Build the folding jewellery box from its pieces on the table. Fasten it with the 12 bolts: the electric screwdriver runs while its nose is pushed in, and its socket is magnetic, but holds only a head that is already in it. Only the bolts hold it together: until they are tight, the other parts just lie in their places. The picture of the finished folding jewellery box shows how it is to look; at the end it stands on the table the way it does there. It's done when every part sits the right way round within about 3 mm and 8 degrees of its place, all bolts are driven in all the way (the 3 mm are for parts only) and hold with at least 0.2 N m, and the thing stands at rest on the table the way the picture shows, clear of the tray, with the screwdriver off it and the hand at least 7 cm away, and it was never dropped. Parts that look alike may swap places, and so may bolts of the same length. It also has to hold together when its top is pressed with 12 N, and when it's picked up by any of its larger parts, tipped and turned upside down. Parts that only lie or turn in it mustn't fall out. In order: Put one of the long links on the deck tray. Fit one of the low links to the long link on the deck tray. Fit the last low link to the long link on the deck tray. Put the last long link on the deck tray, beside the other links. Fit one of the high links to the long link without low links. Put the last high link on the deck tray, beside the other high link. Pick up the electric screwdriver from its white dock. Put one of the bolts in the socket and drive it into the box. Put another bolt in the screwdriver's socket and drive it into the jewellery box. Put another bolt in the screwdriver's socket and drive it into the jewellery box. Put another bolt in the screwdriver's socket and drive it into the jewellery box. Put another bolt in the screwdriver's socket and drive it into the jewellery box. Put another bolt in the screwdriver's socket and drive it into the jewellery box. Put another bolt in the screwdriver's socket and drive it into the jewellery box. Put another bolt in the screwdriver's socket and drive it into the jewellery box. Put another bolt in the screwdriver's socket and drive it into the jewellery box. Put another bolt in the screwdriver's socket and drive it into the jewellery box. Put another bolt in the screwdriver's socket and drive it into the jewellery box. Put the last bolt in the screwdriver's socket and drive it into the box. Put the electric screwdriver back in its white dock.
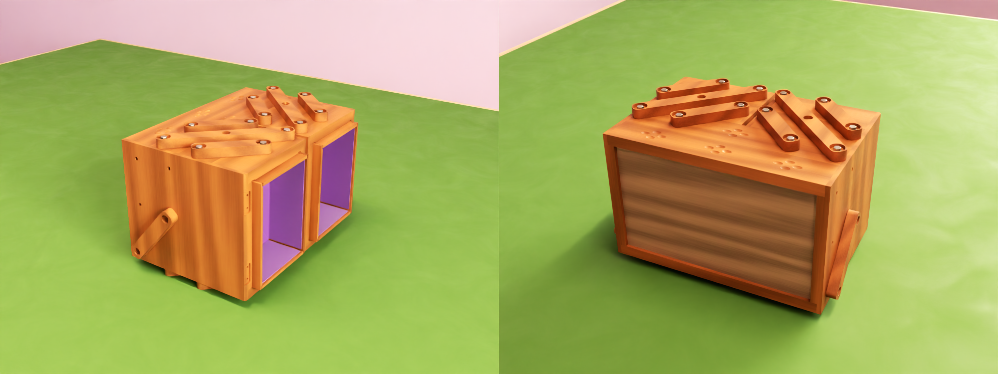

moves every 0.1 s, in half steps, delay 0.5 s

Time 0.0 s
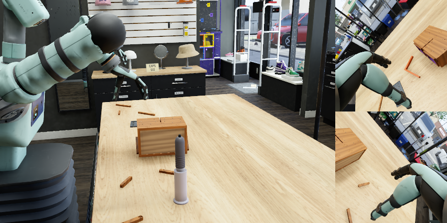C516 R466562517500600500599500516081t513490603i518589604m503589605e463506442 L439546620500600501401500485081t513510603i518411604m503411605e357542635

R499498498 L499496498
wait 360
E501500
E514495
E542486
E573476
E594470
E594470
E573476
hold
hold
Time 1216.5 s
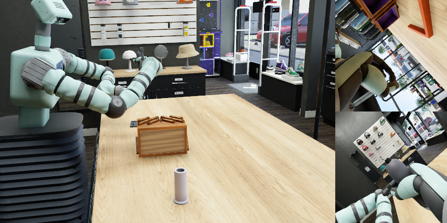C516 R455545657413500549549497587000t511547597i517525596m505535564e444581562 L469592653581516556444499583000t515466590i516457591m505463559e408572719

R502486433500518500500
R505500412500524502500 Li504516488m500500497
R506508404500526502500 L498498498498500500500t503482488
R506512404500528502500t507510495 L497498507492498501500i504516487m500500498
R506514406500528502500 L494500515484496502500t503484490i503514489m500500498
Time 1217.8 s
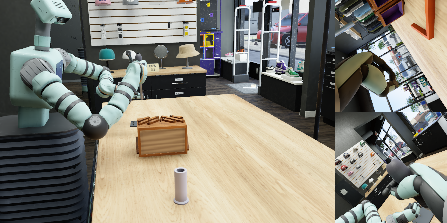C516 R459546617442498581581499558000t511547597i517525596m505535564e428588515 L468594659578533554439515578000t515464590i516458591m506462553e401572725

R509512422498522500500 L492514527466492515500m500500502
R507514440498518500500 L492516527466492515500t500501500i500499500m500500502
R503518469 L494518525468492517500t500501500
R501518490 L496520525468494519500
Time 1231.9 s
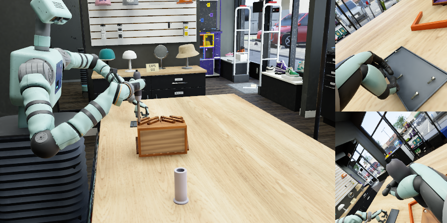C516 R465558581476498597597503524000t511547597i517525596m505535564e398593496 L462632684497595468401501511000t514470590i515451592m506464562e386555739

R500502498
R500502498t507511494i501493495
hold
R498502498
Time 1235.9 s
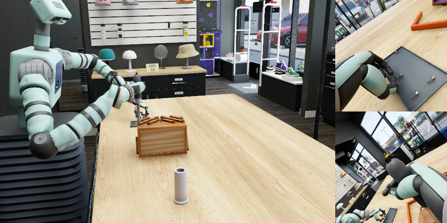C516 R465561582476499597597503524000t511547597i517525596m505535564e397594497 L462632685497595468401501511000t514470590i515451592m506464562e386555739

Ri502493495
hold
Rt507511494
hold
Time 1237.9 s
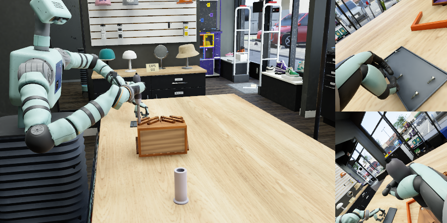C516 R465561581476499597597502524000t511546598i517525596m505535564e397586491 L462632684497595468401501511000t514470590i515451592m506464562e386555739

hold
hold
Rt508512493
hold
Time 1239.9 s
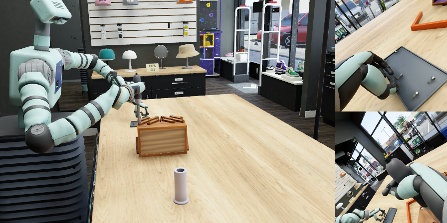C516 R465561582476499597597503524000t511547597i517525596m505535564e397586491 L462632685497595468401501511000t514470590i515451592m506464562e386555739

L499518492
L499510496
hold
hold
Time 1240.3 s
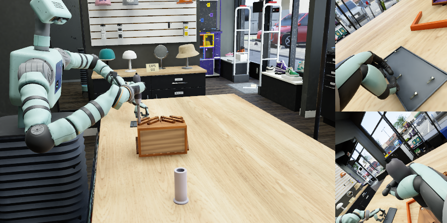C516 R465561582476499597597502524000t511547597i517525596m505535564e397586491 L462633683497594467400501509000t514470590i515451592m506464562e387557738

hold
hold
hold
hold
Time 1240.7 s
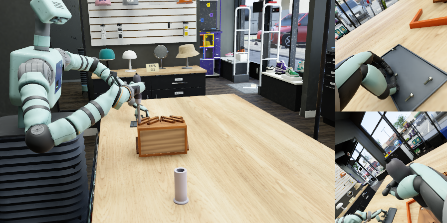C516 R465561582476499597597503524000t511547597i517525596m505535564e397586491 L462636682498594467400501509000t514470590i515451592m506464562e387560738

hold
hold
hold
hold
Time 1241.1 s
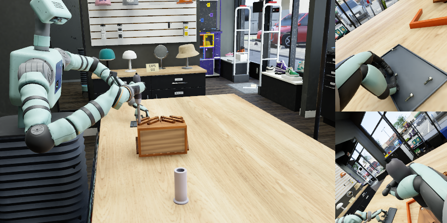C516 R465561582476499597597503524000t511547597i517525596m505535564e397586491 L462636682498594467400501509000t514470590i515451592m506464562e387560738

hold
hold
hold
L498498498
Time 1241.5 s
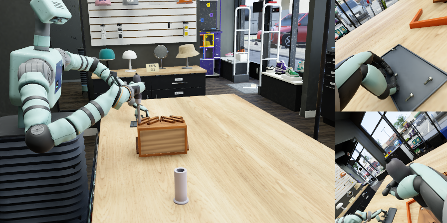C516 R465561582476499597597503524000t511547597i517525596m505535564e397586491 L462636682498594467400501509000t514470590i515451592m506464562e387560738

L498502498
hold
L500500498
hold
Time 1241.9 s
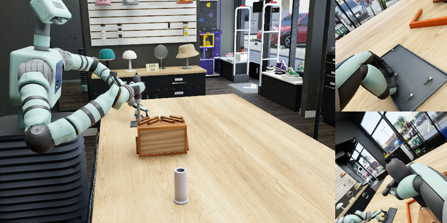C516 R465561582476499597597503524000t511547597i517525596m505535564e397586491 L462636682498594467400501509000t514470590i515451592m506464562e387560738

L498500500
Lt500496500i500505500
hold
Lt500496500i501505500
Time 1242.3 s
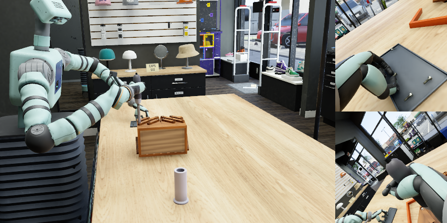C516 R465561582476499597597502524000t511547597i517525596m505535564e397586491 L462636682498594467400501509000t514470590i515451592m506464562e387561737

Lt500497501i500503500
Lt500500499i500501499
Lt500500499m500500498
R500504500
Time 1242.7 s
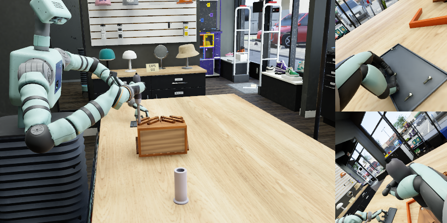C516 R465561581476499597597502524000t511547597i517525596m505535564e397586491 L462636682498594467400501509000t515467590i516455592m506464562e387561737

L500498498
Lm500500498
hold
hold
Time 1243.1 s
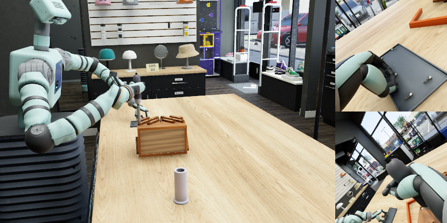C516 R465561581476499597597502524000t511547597i517525596m505535564e397586491 L462636682498594467400501509000t515467590i516456591m506464562e387561737

hold
L498498500
hold
hold
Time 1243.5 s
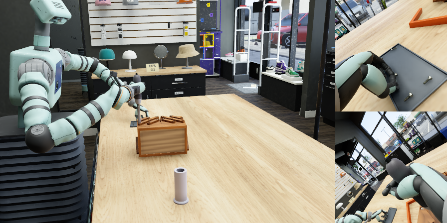C516 R465562582476500597597503524000t511547597i517525596m505535564e397586491 L462636682498594467400501509000t515467590i516456591m506464559e387561737

Le484530498
hold
Rt506511495
hold
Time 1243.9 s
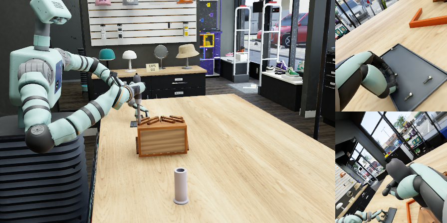C516 R465562582476500597597503524000t511547597i517525596m505535564e397586491 L462636682498594467400501509000t515467590i516456591m506464559e387561737

hold
Rt507512494
hold
hold
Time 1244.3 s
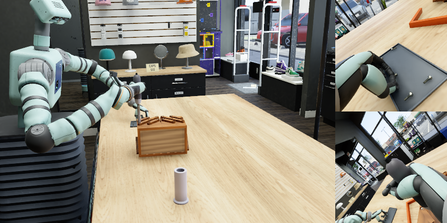C516 R465562582476500597597502524000t511547597i517525596m505535564e397586491 L462636682497594467400500509000t515467590i516456591m506464559e385564737

hold
hold
hold
hold
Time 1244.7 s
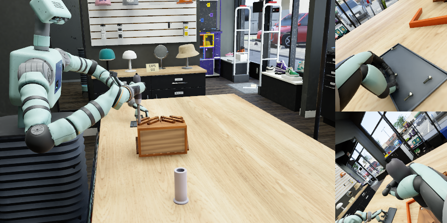C516 R465562582476500597597503524000t511547598i517525596m505535564e397586491 L462636682498594467400501509000t515467590i516456591m506464559e385564737

hold
Rt507512493
hold
hold
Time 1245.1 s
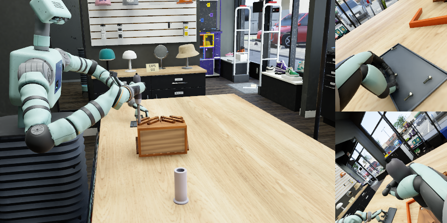C516 R465562582476500597597503524000t511547598i517525596m505535564e397586491 L462636682498594467400501509000t515467590i516456591m506464559e385564737

Rt507511495
Rt506510495
hold
Rt507512494
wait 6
R498496500 L500494498
R498482500 L500484498
R499464504 L500474498
R500440512506500501500 L499466496498498500500
R499426522507500503500 L497462494496498501500
R500418530509500503500 L497462492494500499500
R504420542510502502500 L499462490494498499500
R507432558513504506500 L501462490492496499500
